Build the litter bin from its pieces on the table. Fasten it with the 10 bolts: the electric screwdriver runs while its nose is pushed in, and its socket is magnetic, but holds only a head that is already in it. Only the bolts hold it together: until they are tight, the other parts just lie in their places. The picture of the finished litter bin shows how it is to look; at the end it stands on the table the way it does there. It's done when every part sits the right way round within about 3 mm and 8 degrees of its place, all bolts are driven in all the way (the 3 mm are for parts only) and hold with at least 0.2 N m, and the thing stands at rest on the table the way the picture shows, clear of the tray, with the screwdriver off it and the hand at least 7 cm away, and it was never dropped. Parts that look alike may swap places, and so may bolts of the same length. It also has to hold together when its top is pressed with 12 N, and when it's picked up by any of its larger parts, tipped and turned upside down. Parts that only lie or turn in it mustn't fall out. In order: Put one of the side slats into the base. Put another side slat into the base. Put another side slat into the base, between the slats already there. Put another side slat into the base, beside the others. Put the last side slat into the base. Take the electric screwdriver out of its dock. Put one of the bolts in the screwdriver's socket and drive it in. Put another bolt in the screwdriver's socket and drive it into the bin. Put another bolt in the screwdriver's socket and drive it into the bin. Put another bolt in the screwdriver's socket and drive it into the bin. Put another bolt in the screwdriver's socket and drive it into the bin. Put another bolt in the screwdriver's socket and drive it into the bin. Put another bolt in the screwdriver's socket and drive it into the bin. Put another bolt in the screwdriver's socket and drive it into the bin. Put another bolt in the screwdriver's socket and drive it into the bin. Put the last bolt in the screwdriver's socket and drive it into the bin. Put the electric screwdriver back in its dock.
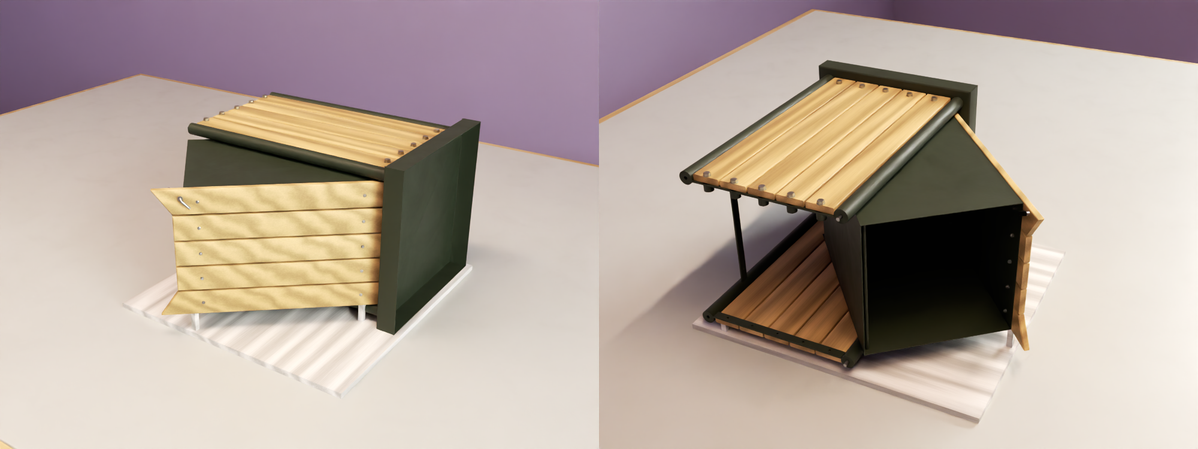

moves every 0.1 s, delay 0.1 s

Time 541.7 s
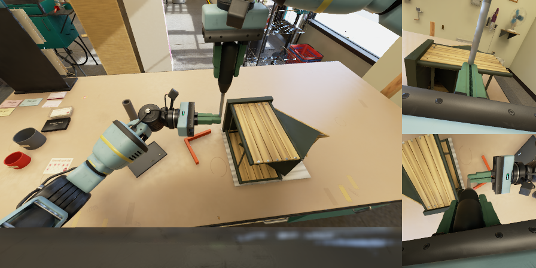C552 R514551335500600501401500488036e579513298 L515590335600500499499500400002e414598275 E500552

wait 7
L500500500500500499514
L500500500500500500508
L501501499
hold
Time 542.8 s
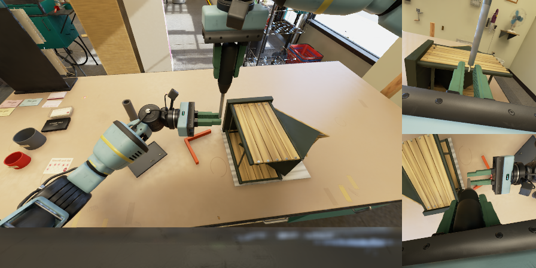C552 R514551335500600500401500488036e579514298 L515589335600500499499500400010e414598275 E500552

hold
L496501500
L489502500
R502498502 L479506500499500500500
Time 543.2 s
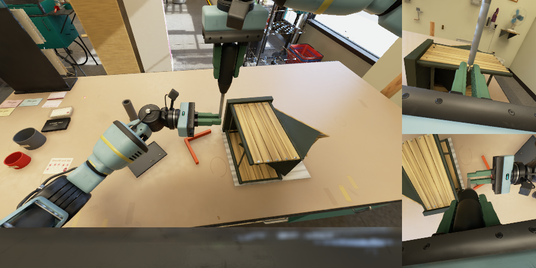C552 R514551335500600500401500488036e579514298 L514590335600500499499500400010e413599274 E500552

R506498505 L469511499497500501500
R514499511 L469514499488499505500
R524499518 L477513499476499511500
R531500524 L484512498470497515500
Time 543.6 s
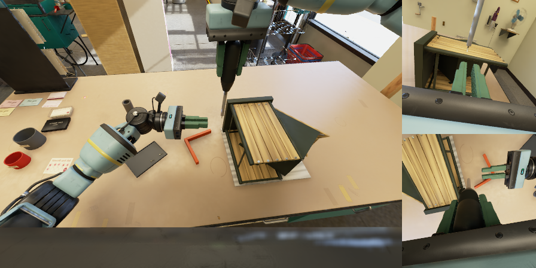C552 R517551338500600501401500488036e581514298 L503594335600503500500492400010e406598271 E500552

R534502527 L485511497468495516500
R535501528 L484512496468493516500
R534499528 L483512497468491516500
R533498526 L483512497469489515500
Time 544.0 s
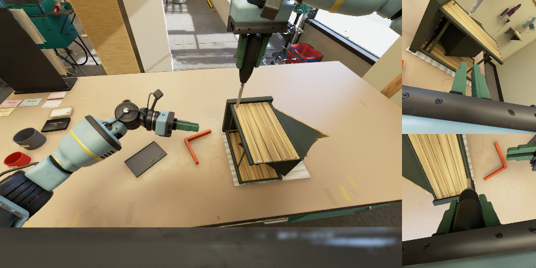C552 R531552349500600500401500488036e585517297 L496599333597526500514448415010e395588274 E500552

R532500524 L484511497469488515500
R526500519 L484510497470486516500
R518500513 L483511497471484516500
R509500507 L482512496472482515500
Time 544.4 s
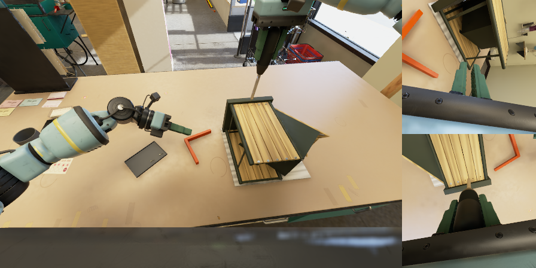C552 R546552360500600500401500488036e585518298 L488604332587550500545422457010e387574277 E500552

L483512497473481516500
L484511498475479516500e495476507
L484511498476478516500
L482511496477477515500
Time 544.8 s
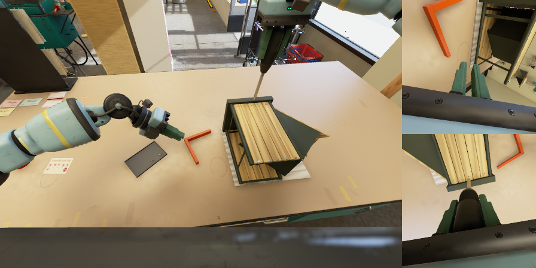C552 R547552362500600500401500488036e585518298 L482609331574567500567426500010e385567279 E500552

L481510496478475515500
L481509497480473516500
L482509498481472516500
L482509498483472515500
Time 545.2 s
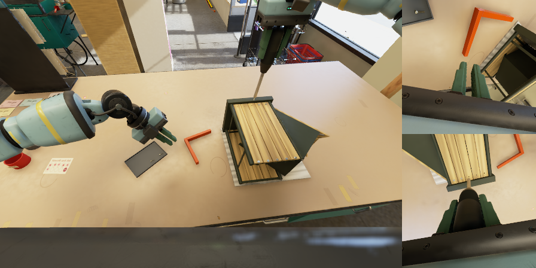C552 R547552362500600500401500488036e585518298 L474613329557582501572450548010e384560280 E500552

L481509497485471515500
L481509495487470516500
L482509495488469516503
L483510497490468515500e506490507
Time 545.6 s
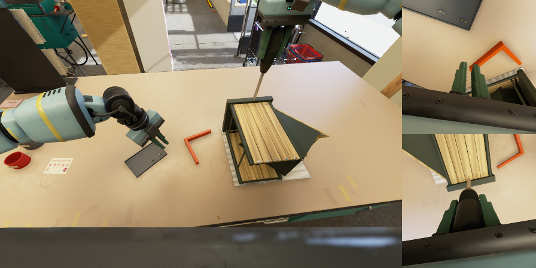C552 R547552362500600500401500488036e585518298 L466617328536593501550480584010e385555282 E500552

L483511498492468515496
L484510498494468516500
L486510497496467516500
L487517498498473512505
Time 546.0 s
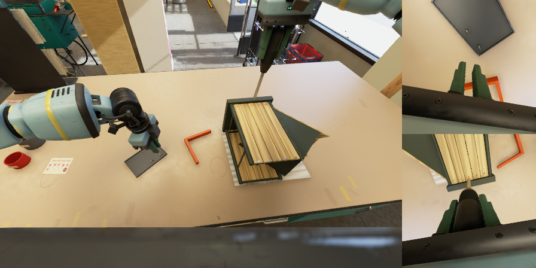C552 R547552361500600500401500488036e585518298 L458622327510600500500500600013e389552286 E500552

L487526499499483507500
L490528499500492504500
L495521500500497502500
L498512500
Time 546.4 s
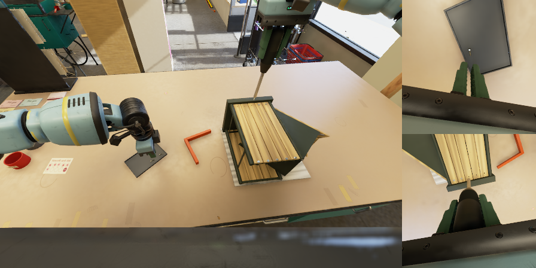C552 R547552361500600500401500488036e585518298 L453633327499600500477500597008e391557287 E500552

hold
hold
L500500500
hold
hold
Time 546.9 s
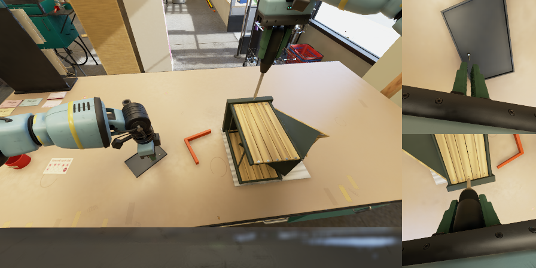C552 R547552362500600500401500488036e585518298 L453635327499600500477500597008e391557286 E500552

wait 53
R500501500 L498502499500499500500
R500505500 L495505497500498500503
R500510501 L491507496500498500500
R500512501 L488508496500497500500
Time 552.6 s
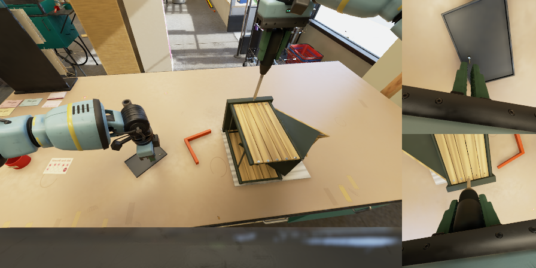C552 R547555362500600501401500488036e586520298 L451636326499600500475500597008e389558285 E500552

R500510501e503502500 L490508496500497500500
R500507501 L494508497e497500497
R500503500 L497506499
R499499499 L500503501
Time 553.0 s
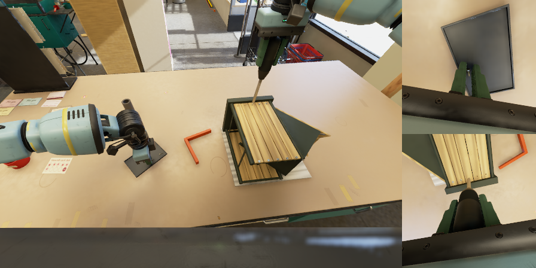C552 R547558363500600501401500488036e587520298 L448639326499600501472499596011e388559284 E500552

R500505498 L500507497
R501500498 L500501500500499499496
R501499499
R502500500 L500500500501500500500
